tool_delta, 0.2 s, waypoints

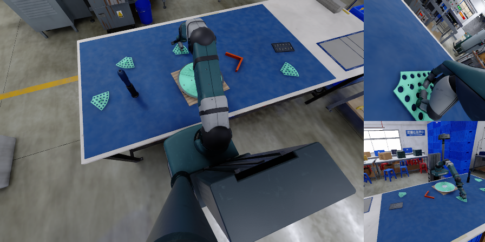R -8 671 853, 8 100 2, -26 0 96, 0, tips 18 37 105, 20 56 107, 6 44 63. Base. Camera 676, 0 93 36, 100 0 0

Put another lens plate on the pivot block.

R499500492500500500500t501506497i501493496m500500499 B500500500
